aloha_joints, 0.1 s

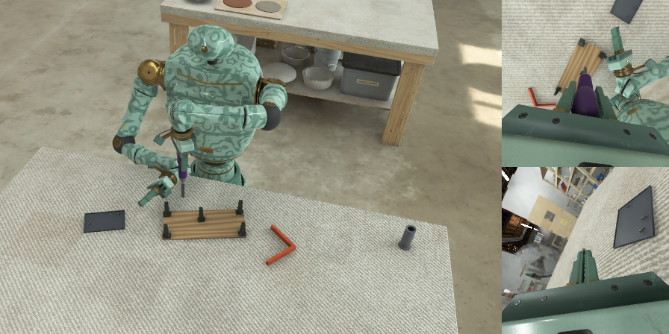R joints 41 20 -71 108 91 122 87, 534 -136 95, 90 -40 -17, -39 -59 -71, 2. L joints 119 11 -89 77 -115 120 -29, 522 16 310, 0 -1 -100, -82 -57 1, 35. Torso joints 256. Base. Camera 1794 445 1441, -76 -12 -65, -21 98 7
[2.077, 0.185, -1.552, 1.344, -2.005, 2.101, -0.499, 0.32, 0.711, 0.354, -1.235, 1.881, 1.595, 2.123, 1.526, 0.01, 0.256, 0.000, 0.000, 0.000]

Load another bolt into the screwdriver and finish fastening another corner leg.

[2.080, 0.185, -1.551, 1.345, -2.004, 2.103, -0.500, 0.23, 0.739, 0.439, -1.372, 1.947, 1.604, 1.947, 1.494, 0.00, 0.256, 0.000, 0.000, 0.000]
